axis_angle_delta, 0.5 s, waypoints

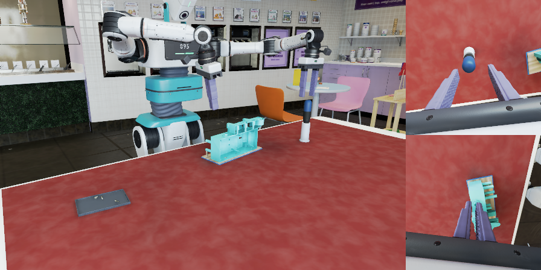R 496 -88 239, -2 20 -98, -98 21 6, 10. L 519 444 234, -1 -3 -100, 0 -100 3, 64. Base. Camera 1365 -744 462, -78 54 -30, 57 82 -1

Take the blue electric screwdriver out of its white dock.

right position: 1.8 -19.7 0.1; rotation: -0.18 0.16 -0.97 23.0; gripper: 1.0
left position: 0.4 0.9 -0.1; rotation: 0.93 -0.36 0.00 2.1
base: 0.0 0.0 0.0
